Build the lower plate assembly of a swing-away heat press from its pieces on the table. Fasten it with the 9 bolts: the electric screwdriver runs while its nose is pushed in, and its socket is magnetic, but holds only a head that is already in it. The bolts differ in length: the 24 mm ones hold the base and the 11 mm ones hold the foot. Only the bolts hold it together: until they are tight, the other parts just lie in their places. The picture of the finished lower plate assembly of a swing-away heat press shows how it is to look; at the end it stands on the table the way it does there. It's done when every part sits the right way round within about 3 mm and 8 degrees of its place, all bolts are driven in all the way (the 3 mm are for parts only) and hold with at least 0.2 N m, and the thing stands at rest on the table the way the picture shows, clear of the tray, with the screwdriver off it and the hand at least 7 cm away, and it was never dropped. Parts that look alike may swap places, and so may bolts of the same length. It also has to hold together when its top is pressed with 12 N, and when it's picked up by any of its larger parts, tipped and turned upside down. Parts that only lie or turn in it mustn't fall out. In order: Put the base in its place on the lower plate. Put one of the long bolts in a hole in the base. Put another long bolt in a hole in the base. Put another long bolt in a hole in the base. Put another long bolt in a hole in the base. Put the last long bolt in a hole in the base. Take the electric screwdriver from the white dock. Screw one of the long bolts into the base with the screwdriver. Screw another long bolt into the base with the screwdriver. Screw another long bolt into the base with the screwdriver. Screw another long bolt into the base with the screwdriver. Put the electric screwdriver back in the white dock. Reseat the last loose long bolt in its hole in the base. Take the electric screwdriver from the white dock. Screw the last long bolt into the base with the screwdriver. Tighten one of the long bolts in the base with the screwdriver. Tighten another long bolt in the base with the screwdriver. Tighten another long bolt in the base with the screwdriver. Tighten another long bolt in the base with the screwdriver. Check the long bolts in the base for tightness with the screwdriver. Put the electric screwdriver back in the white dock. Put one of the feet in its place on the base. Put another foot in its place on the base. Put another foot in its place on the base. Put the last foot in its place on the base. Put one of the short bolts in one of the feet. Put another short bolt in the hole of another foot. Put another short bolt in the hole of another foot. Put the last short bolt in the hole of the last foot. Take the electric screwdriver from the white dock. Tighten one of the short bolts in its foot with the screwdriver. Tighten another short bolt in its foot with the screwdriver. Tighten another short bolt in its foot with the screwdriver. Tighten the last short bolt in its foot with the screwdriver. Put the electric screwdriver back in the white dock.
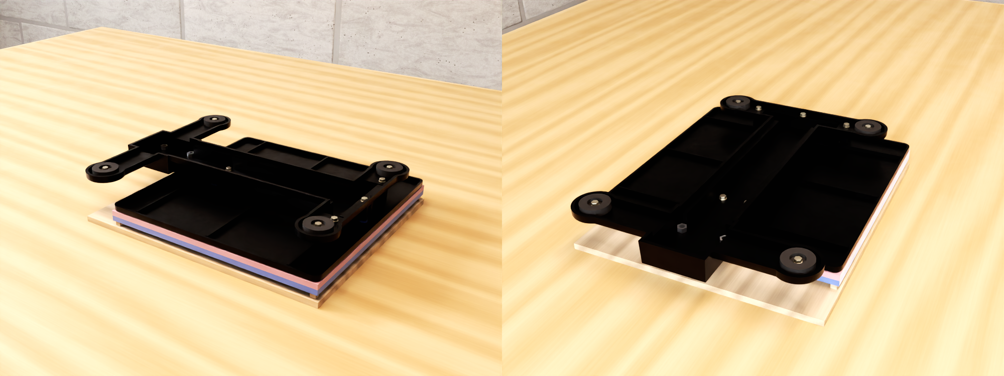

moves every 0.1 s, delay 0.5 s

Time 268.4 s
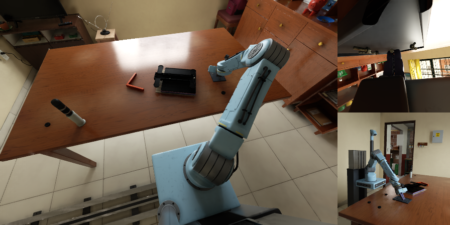C558 R592660443517571569403500524002e584567348

hold
R500498500
R500495500
R499495500
R500499500
R500503500
R500504500
R500503500
R501502500
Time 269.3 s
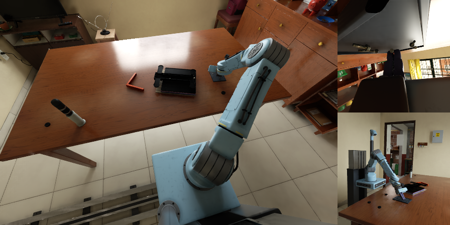C558 R592659443517571569403500524002e584566348

hold
hold
hold
hold
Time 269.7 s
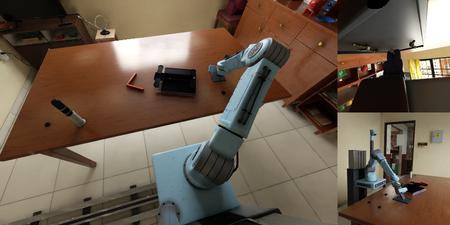C558 R592660443517571569403500524002e584567348

hold
R500500500500500500504
hold
R500500500500500500514
R500500500500500500503
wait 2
